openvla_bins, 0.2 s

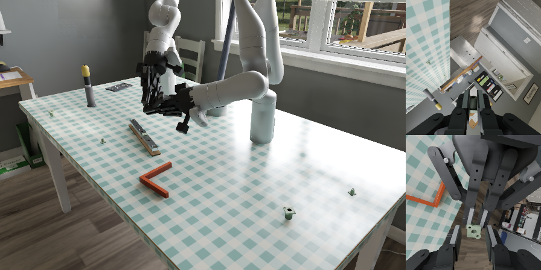R -167 -110 936, -12 94 -31, -19 -33 -92, 33. L -150 -77 915, -92 17 34, -38 -33 -86, 9. Camera 1339, -1 -90 -44

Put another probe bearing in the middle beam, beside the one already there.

128 128 128 128 128 128 0 128 128 128 128 128 128 0
